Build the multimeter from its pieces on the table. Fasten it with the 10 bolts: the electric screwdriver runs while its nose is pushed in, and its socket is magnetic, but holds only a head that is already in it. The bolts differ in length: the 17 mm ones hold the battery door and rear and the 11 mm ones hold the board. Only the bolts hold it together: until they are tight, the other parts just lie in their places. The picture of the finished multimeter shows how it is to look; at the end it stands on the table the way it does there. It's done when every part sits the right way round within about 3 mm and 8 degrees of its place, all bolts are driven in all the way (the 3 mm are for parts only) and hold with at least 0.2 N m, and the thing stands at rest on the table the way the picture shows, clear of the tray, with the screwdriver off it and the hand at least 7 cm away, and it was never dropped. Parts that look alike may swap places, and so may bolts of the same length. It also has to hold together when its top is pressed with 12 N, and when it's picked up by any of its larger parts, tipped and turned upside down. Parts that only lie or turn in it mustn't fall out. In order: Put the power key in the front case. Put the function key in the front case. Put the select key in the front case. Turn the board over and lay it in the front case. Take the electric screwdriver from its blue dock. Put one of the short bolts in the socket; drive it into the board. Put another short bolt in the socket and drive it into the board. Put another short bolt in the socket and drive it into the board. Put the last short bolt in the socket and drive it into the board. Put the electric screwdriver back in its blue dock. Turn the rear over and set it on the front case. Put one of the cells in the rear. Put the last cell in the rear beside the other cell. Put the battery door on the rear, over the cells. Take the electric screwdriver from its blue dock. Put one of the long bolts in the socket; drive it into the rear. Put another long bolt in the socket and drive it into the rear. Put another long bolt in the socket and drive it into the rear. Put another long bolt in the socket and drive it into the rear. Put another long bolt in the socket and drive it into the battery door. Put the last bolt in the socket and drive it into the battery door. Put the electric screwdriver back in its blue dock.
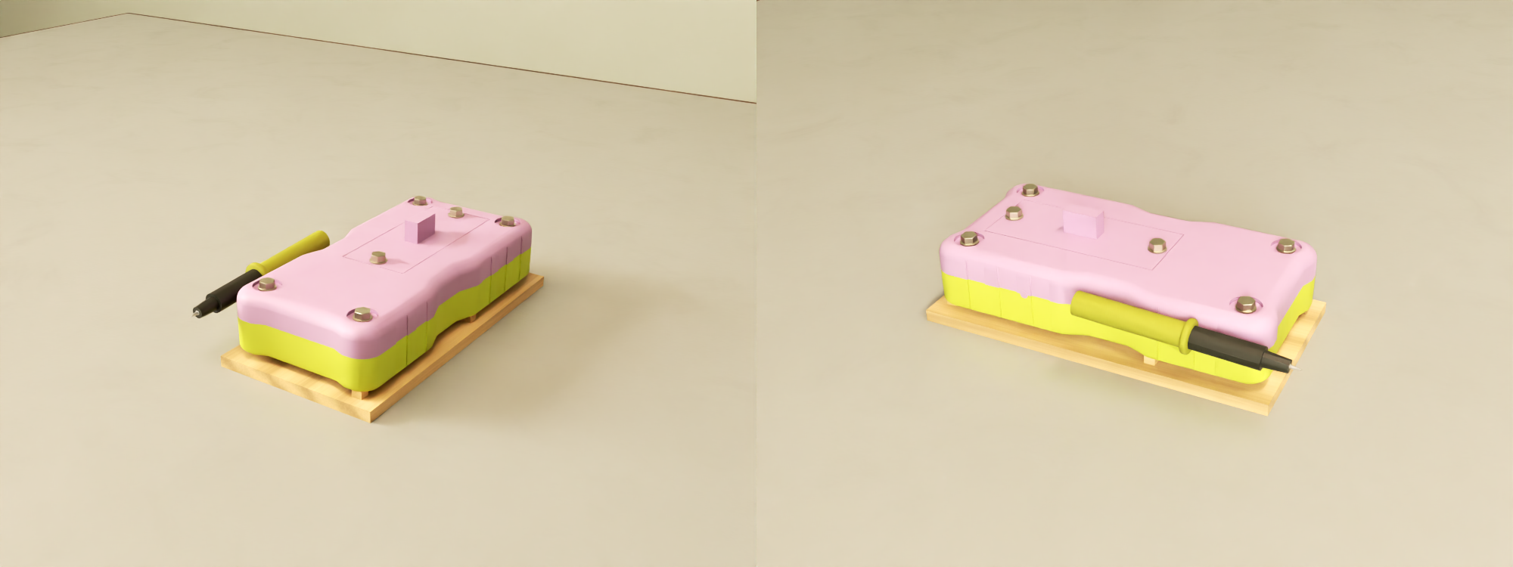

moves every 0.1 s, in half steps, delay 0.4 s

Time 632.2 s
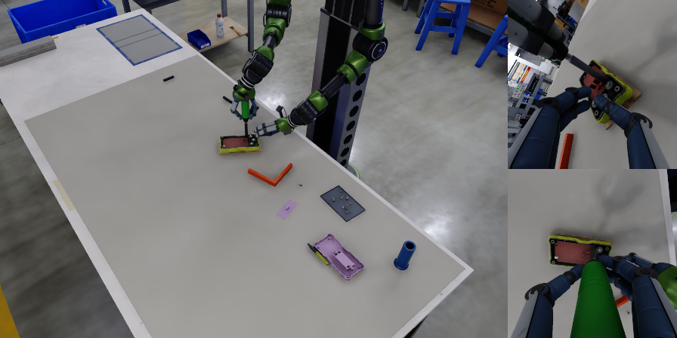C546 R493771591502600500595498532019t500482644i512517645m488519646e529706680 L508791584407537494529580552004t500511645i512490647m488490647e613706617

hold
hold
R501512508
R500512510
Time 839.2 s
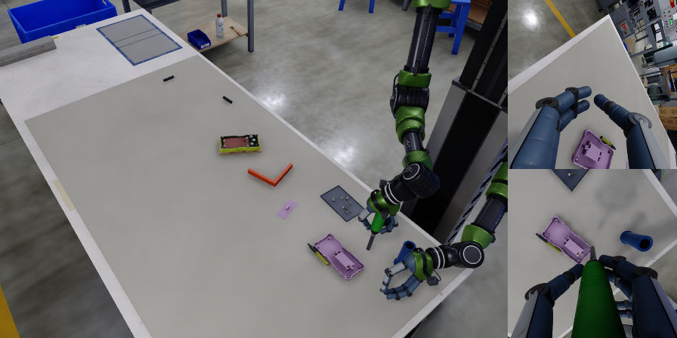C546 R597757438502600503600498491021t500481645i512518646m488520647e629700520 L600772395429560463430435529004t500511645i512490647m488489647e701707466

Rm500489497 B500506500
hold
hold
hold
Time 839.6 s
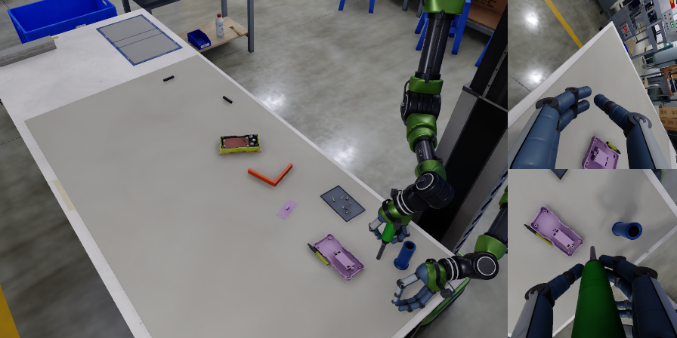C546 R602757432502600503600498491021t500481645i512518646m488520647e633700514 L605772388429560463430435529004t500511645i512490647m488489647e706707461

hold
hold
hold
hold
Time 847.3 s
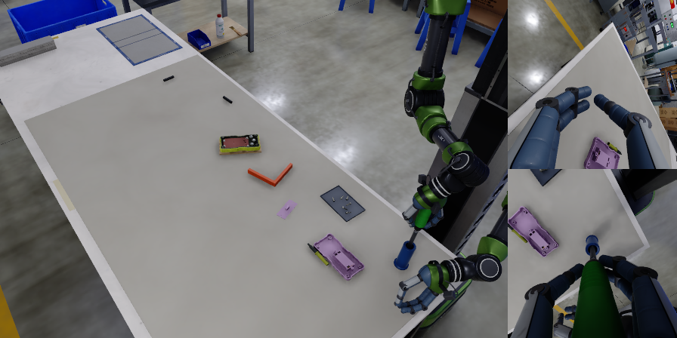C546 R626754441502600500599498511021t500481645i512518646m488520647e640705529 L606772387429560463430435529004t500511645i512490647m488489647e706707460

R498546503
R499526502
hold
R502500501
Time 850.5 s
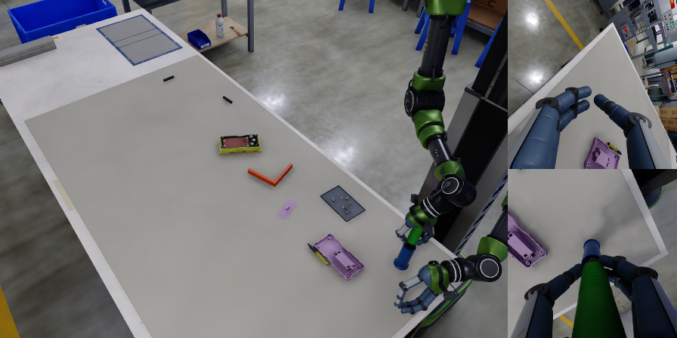C546 R626773441502600500599498511021t500481645i512517646m488520647e640705529 L606772387429560463430435529004t500511645i512490647m488489647e706707460

R490502503t500510497i500495498
R494502498
R497502498
R503500500
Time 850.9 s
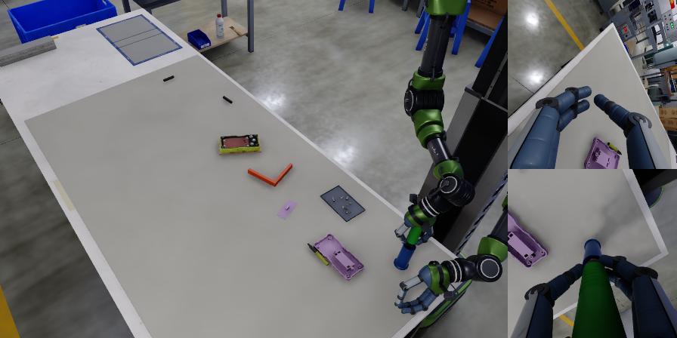C546 R625773441502600499599498511021t500481645i512518646m488521647e640705529 L606772387429560463430435529004t500511645i512490647m488489647e706707460

R507498501m500487496
R506498505500498500500
R501498508
R498500509
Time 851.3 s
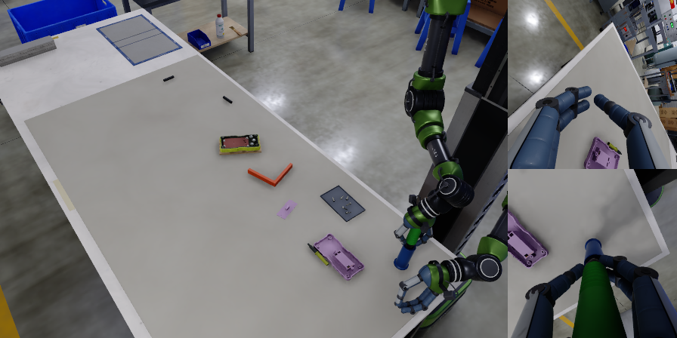C546 R625774440502600500599498511021t500482645i512518646m488521647e640705528 L606772387429560463430435529004t500511645i512490647m488489647e706707460

hold
hold
hold
hold
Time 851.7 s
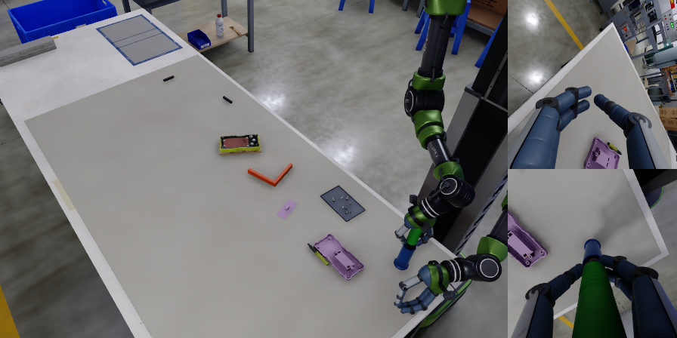C546 R626774441502600500599498512021t500481645i512518646m488521647e640705529 L606772387429560463430435529004t500511645i512490647m488489647e706707460

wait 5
R498502506
R497504508
hold
R498506506
R500498503500500500500m500488496
R499496504m500487496
hold
hold
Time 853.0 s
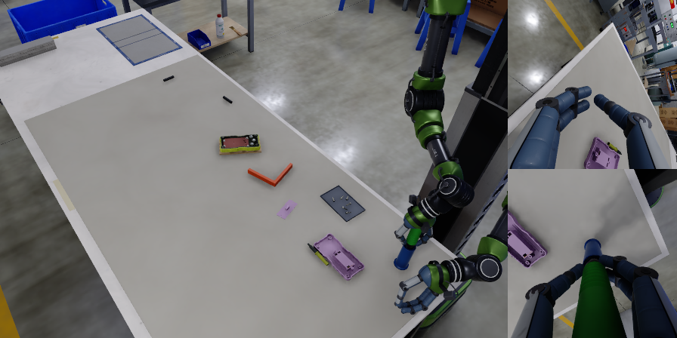C546 R625774441502600499599498512021t500481645i512518646m488521647e640705529 L606772387429560463430435529004t500511645i512490647m488489647e706707460

hold
hold
hold
R498500506t500509497i500496499m500489497
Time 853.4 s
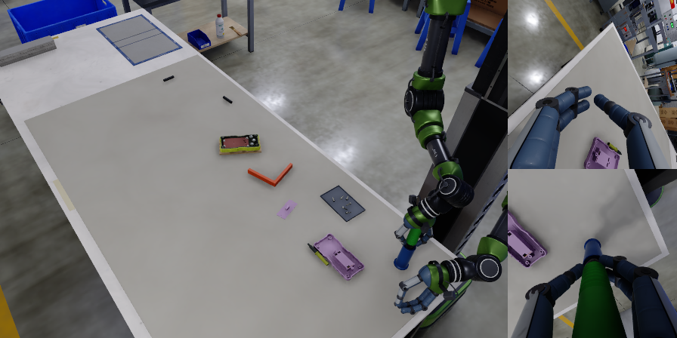C546 R625774441503600499599498512021t500481645i512518646m488521647e640705529 L606772387429560463430435529004t500511645i512490647m488489647e706707460

R498500506502500501500t500504499i500498500m500495499
Rt500499500i500501500m500501500
R499498507t500498500i500502500m500501500
Rt500497500i500503500m500502500
Rt500496500i500504500m500503500
Rt500490500i500509500m500507499
Rt500489500i500510500m500510498
Ri500508500m500507499
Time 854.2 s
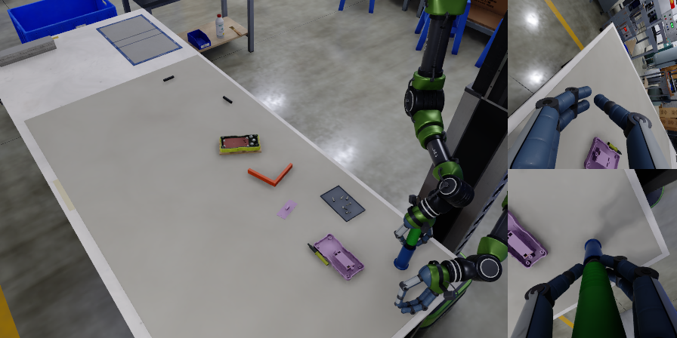C546 R625774441502600500599498512026t500479646i512520646m488524648e640705529 L606772387429560463430435529004t500511645i512490647m488489647e706707460

Rm500502500
hold
Ri500501500
Rm500499500
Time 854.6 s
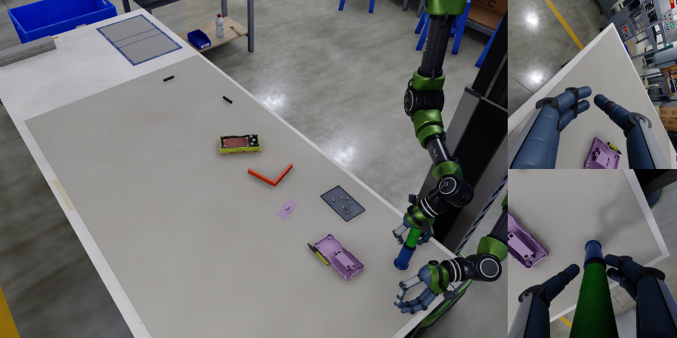C546 R625774441502600500599498512044t500469646i512529647m488532647e640705529 L606772387429560463430435529004t500511645i512490647m488489647e706707460

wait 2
R500492503
R500480503
R500454503
R499430504
R499412504
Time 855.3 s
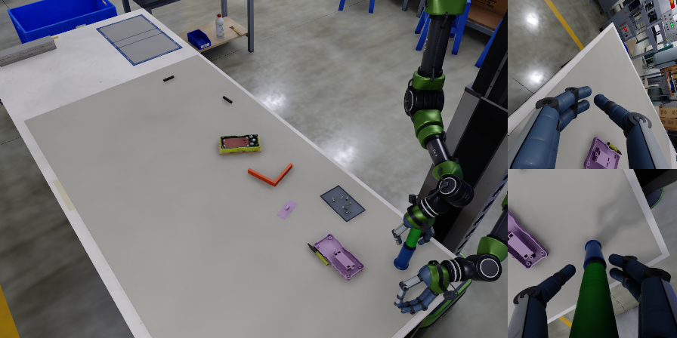C546 R625774441502600500599498512048t500467646i512532647m488532647e640705529 L606772387429560463430435529004t500511645i512490647m488489647e706707460

R499406504
R500406503
R500406503
R502418501
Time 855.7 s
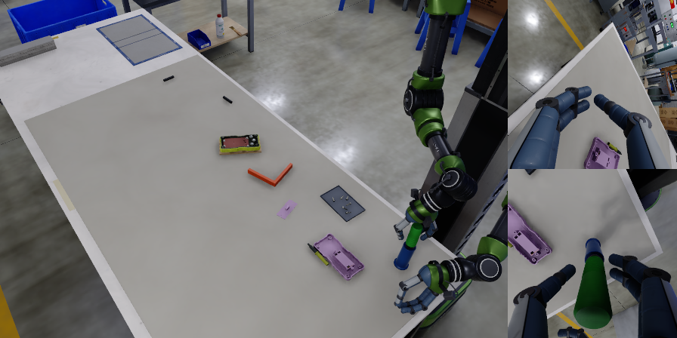C546 R625764442502600500599498512048t500467646i512532647m488532647e640705530 L606772387429560463430435529004t500511645i512490647m488489647e706707460

R503434500
R503458500
hold
hold
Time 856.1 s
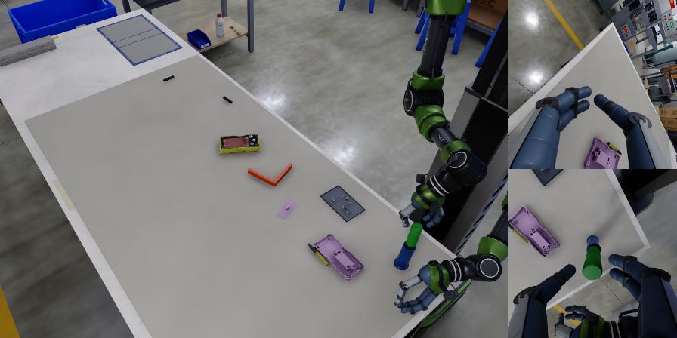C546 R625748442502600500599498512048t500467646i512532647m488532647e640705529 L606772387429560463430435529004t500511645i512490647m488489647e706707460

hold
hold
hold
hold
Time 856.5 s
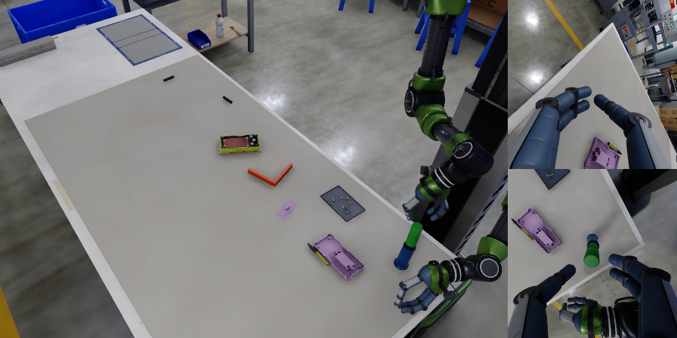C546 R625742442502600500599498512048t500467646i512532647m488532647e640705528 L606772387429560463430435529004t500511645i512490647m488489647e706707460

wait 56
R501498506500502500500 L500498503498500499500t500504500i500496500m500497500
R492498517500504500500 L498500506492504497500t500513500i500487500m500488500
R480500532500508500500 L496502512482508494500t500519500i500481500m500481500
R460502558500516500500 L492504519464518487500i500484500
R446502579500522500500 L490504525449524481500
R432502597499528502500 L487506530437530476500
R424502603499530502500 L487508533433532475500
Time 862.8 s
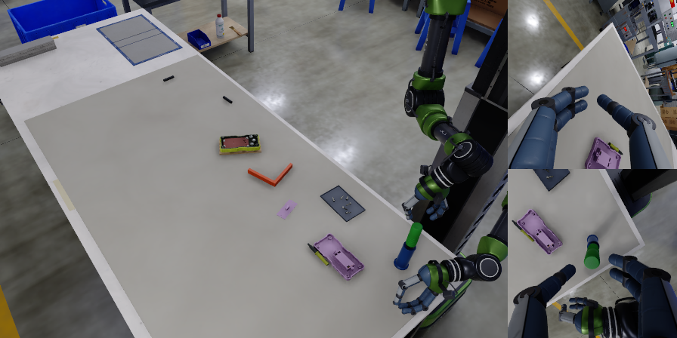C546 R624743444502600500599498510048t500467646i512532647m488532647e640705529 L605772388429559462430437533026t500522646i512480647m488480647e706707460

R423506605499530502500 L485510532432534477500
R426508604499530502500 L485510532433534478500
R427506603500530503500 L485508532433536478500
R427502603500530503500 L487508533433538478500
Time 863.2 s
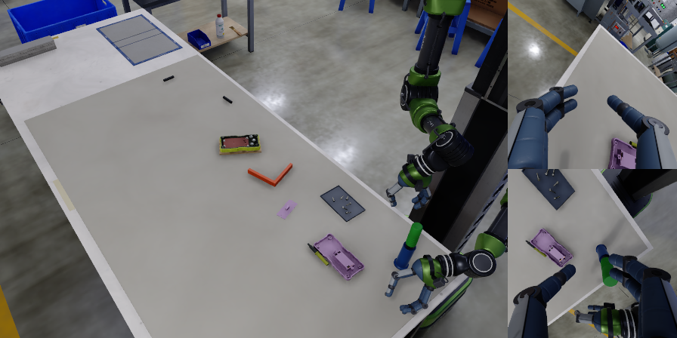C546 R613743458502600499600498495048t500467646i512532647m488532647e639707541 L603774392429554454431462562043t500531646i512470647m488470647e707707461

R427502600500530503500 L488508531434540481500
R429502594500528503500 L488508531435540482500
R444500575502522501500 L488508531435542482500
R461500553502516501500 L488506531434542484500
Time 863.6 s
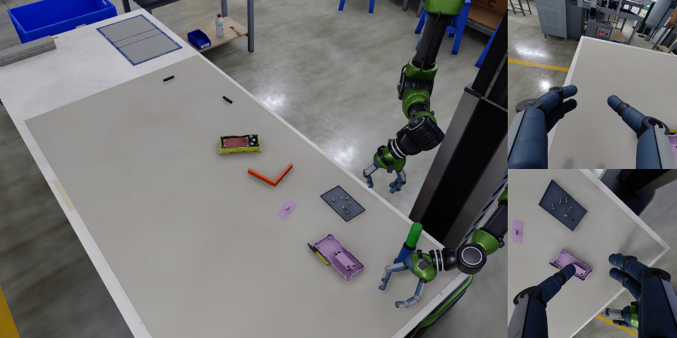C546 R600744476501600498597498477048t500467646i512532647m488532647e641707553 L601775397425543449444501583044t500531646i512470647m488470647e707707461

R479498530 L487506530436544485500
L486506527437544486500
L485508529437546486500
L487510530437546486500
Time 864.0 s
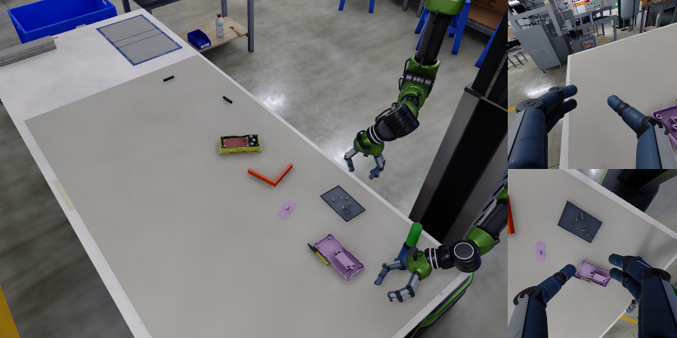C546 R589744490501600498593498463048t500467646i512532647m488532647e645707559 L598777403417531454468540586044t500531646i512470647m488470647e706707461

L488510529439548488500
L489508527439550488500
L487506526441550487500
L487506526441550487500
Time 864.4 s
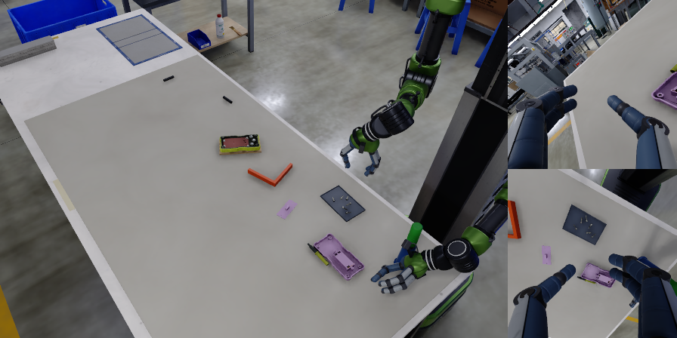C546 R588744492500600498592499462048t500467646i512532647m488532647e645707559 L595778408408523468494572569044t500531646i512470647m488470647e705707460

L486506527441552487500
L486506527442554490500
L486506527443554488500
L487506526445554490500
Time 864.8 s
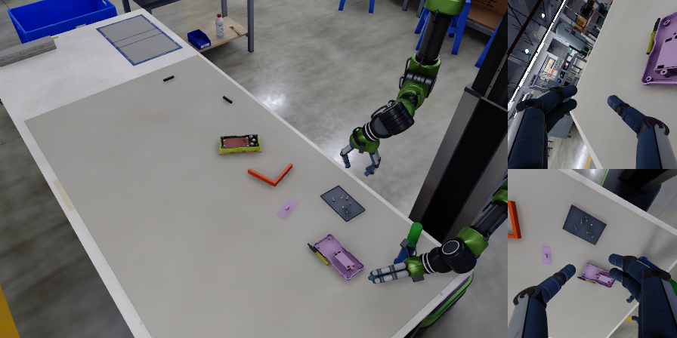C546 R588744492500600498592499462048t500467646i512532647m488532647e645707559 L593780413403521489516592537044t500531646i512470647m488470647e703707458

L485504526445556490500
L483502525445556490500
L483502525446556488500
L485502526446556488500
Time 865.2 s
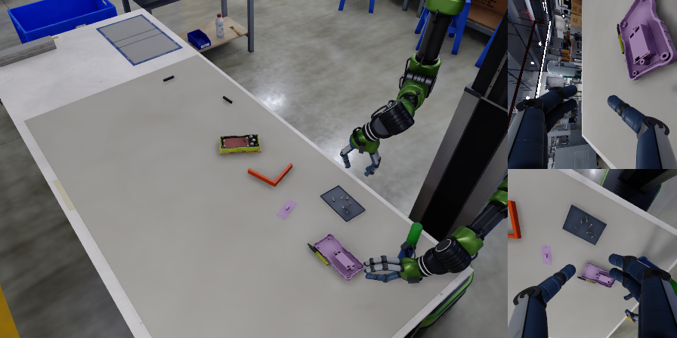C546 R588744492500600498592499462048t500467646i512532647m488532647e645707559 L591781418405528512528596496044t500531646i512470647m488470647e700707456

L483502525446558488500
L485502526446558488500
L483502525449558488500
L482502526449560488500
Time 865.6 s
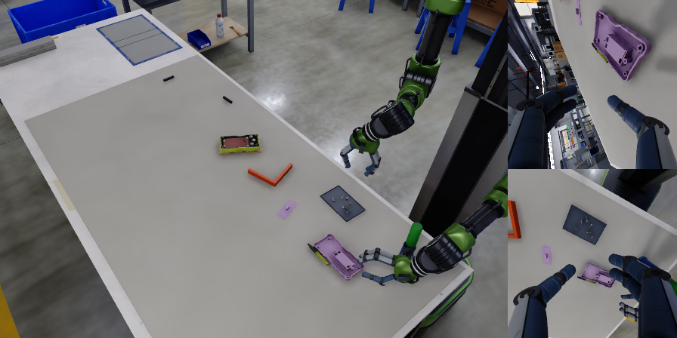C546 R588744492500600498592499462048t500467646i512532647m488532647e645707559 L588782423415541532525586456044t500531646i512470647m488470647e696706454

L482502526450560486500
L483502528450560486500
L485502529450560486500
L485504529450560486500
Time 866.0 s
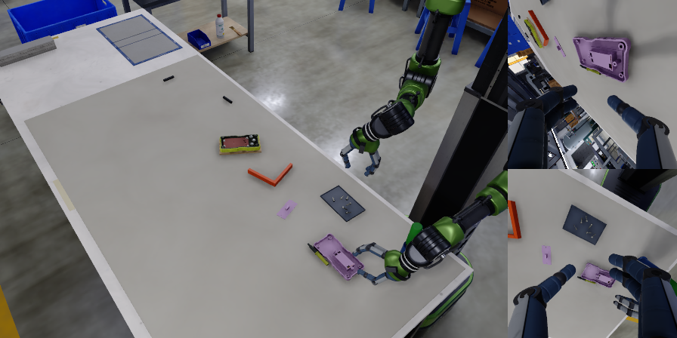C546 R588744492500600498592499462048t500467646i512532647m488532647e645707559 L585783427432559544509565425044t500531646i512470647m488470647e692706453

L483504528450560486500
L486502527451560485500
L485500529451560482500
L485502529452560480500
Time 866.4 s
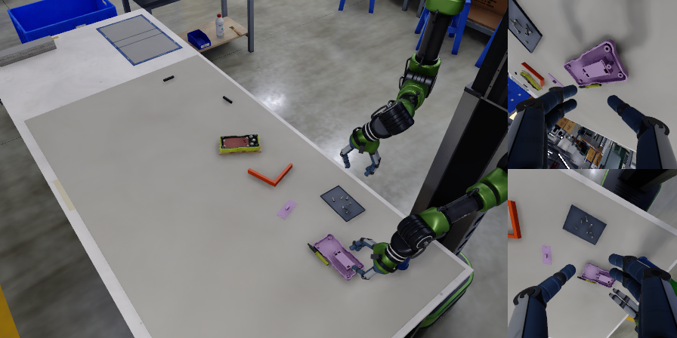C546 R588744492500600498592499462048t500467646i512532647m488532647e645707559 L583784432455578544482540410044t500531646i512470647m488470647e687705453

L485502529452560480500
L483504528452558480500
L486506527455556480500
L487508526460550484500
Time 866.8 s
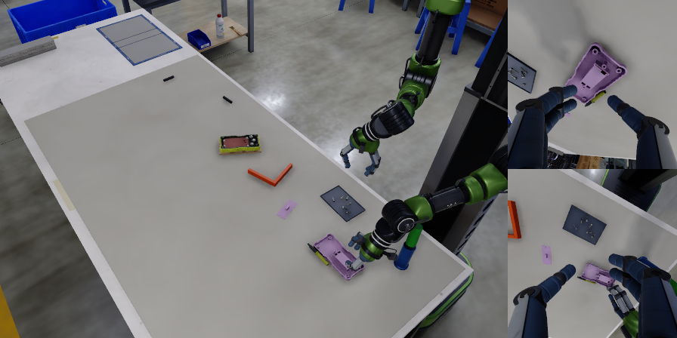C546 R588744492500600498592499462048t500467646i512532647m488532647e645707559 L580785436478593530453517414044t500531646i512470647m488470647e681703455

L492510519470538487500
L497512513481524492500
L499508507
hold
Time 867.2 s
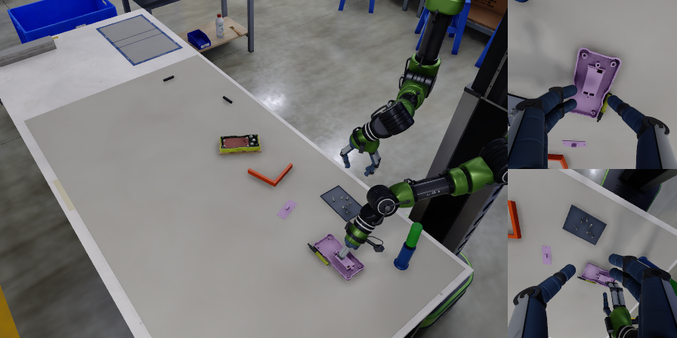C546 R588744492500600498592499462048t500467646i512532647m488532647e645707559 L578787440496600508427502432044t500531646i512470647m488470647e674701457

hold
L502498501500500500500
hold
hold
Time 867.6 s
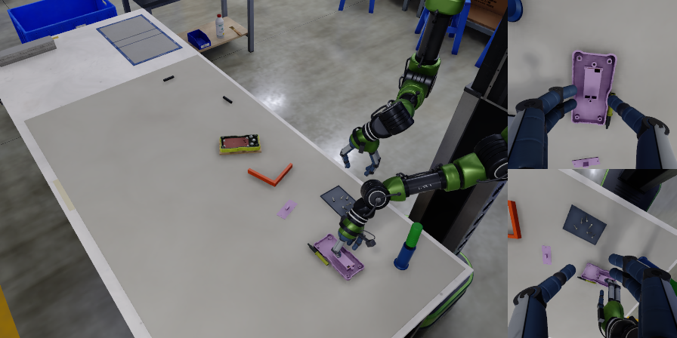C546 R588744492500600498592499462048t500467646i512532647m488532647e645707559 L577788442500600499420500440044t500531646i512470647m488470647e671700459

L503500500
hold
hold
hold
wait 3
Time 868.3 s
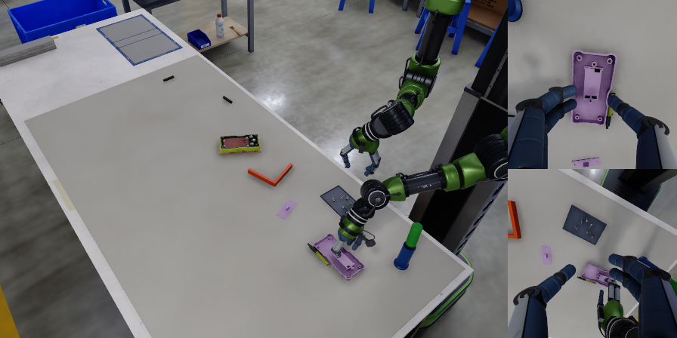C546 R588744492500600498592499462048t500467646i512532647m488532647e645707559 L577788442500600499420500440044t500531646i512470647m488470647e671700459

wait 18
L503504500t500498499i500502499m500503499
L504512498t500490498i500507499m500508498
L504526498t500482495i500514497m500514496
L507540498500502500500t500478492i500518495m500518495
L504548498t500506502i500497501m500496501
L505548497m500491503
L504540495
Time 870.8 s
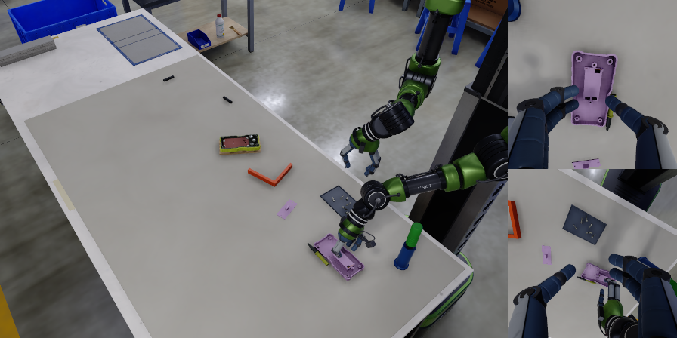C546 R588744492500600498592499462048t500467646i512532647m488532647e645707559 L578791441500600499420500440027t500521643i512477645m488478645e671700458

L502528497i500496501
L504518498
hold
hold
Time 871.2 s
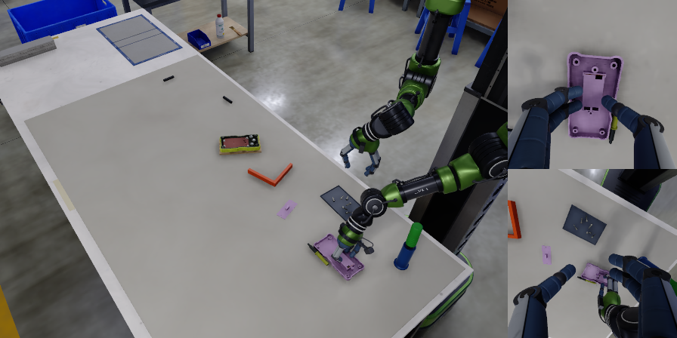C546 R588744492500600498592499462048t500467646i512532647m488532647e645707559 L578799441500600499419500441033t500526645i512475646m488476646e665698458

hold
hold
hold
hold
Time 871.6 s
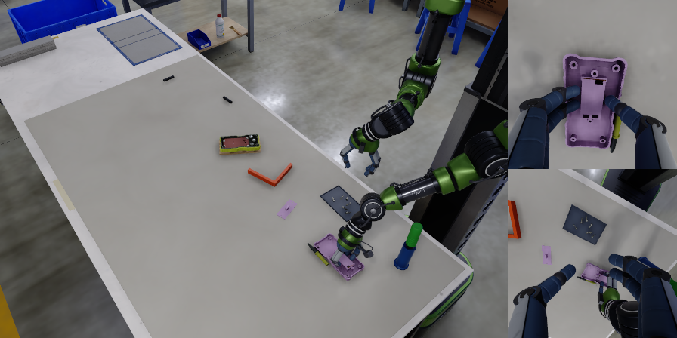C546 R588744492500600498592499462048t500467646i512532647m488532647e645707559 L578801441500600499419500441036t500527645i512474646m488475646e663697458

hold
L503502500
L503504500
L503506500
hold
hold
L502498501
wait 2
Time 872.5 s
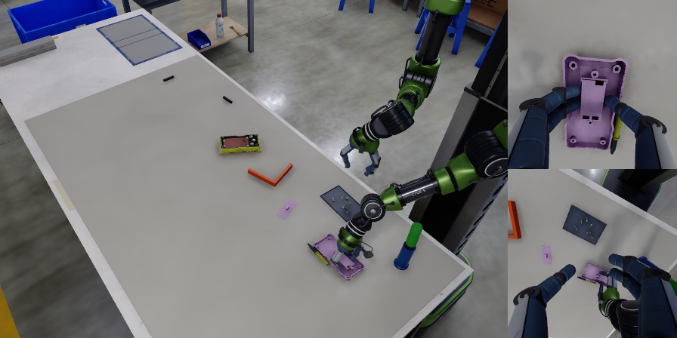C546 R588744492500600498592499462048t500467646i512532647m488532647e645707559 L578802441500600499419500441036t500527645i512474646m488475646e662696457

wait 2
Lt500495500i500504500m500504500
hold
Lt500495500i500504500m500504500
Lt500501500i500501500m500501500
Lt500497499i500502500m500502500
Lt500493498i500505499m500505499
